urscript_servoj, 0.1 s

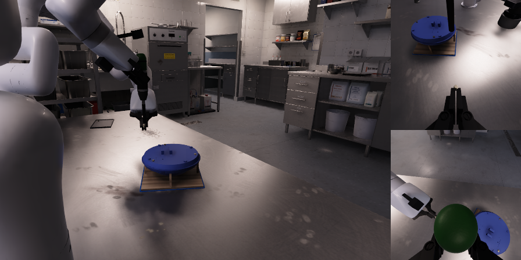R joints 47 0 20 120 -56 48 -86, 372 125 278, 71 10 -70, 14 -99 0, 33. L joints -45 19 37 129 32 66 -141, 430 246 93, -30 -68 -67, -91 41 0, 2. Camera 101 -587 343, 54 79 -30, 83 -56 1
servoj([0.8142, -0.0016, 0.3504, 2.1023, -0.9736, 0.8328, -1.5080]) # right
rq_move(160) # right
servoj([-0.7803, 0.3370, 0.6503, 2.2509, 0.5540, 1.1587, -2.4646]) # left
rq_move(249) # left

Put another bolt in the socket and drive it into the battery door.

servoj([0.8147, -0.0028, 0.3509, 2.1016, -0.9736, 0.8343, -1.5082]) # right
rq_move(255) # right
servoj([-0.7380, 0.4462, 0.6820, 2.1963, 0.5701, 1.2265, -2.4699]) # left
rq_move(255) # left
